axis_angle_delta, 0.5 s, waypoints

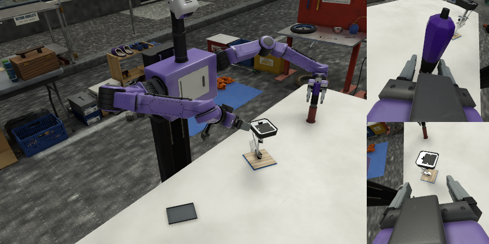R 490 -122 1070, 0 79 -61, 100 0 0, 93. L 502 507 896, 36 -85 -40, -92 -38 -1, 56. Base. Camera 1079 -856 1700, -65 52 -55, 67 74 -9

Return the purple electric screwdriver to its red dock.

right position: 0.0 -0.1 0.0
left position: 0.0 0.0 0.0; rotation: 0.41 -0.15 -0.90 0.2; gripper: 5.8
base: 0.0 0.0 0.1
